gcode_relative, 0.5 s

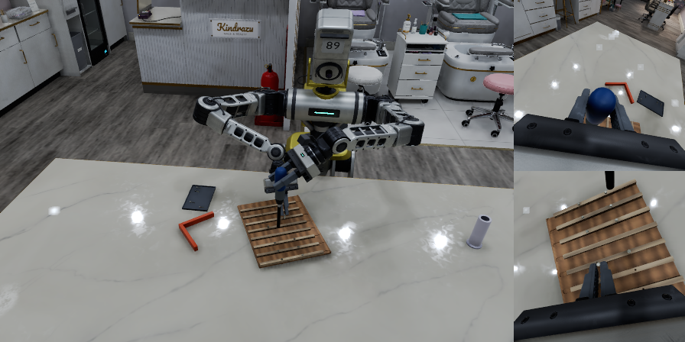R 453 -113 60, 49 20 -85, 30 -95 -5, 6. L 576 -136 276, 35 -78 -53, -91 -41 0, 34. Base. Camera 1492 -57 940, -82 -12 -57, -15 99 0

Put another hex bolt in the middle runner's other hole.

T1 G91 G1 X4.0 Y10.7 Z-13.2 A-2.9 B-1.5 C2.5 S0.2
T2 G91 G1 X0.0 Y0.0 Z0.0 A0.0 B0.0 C0.0 S0.3
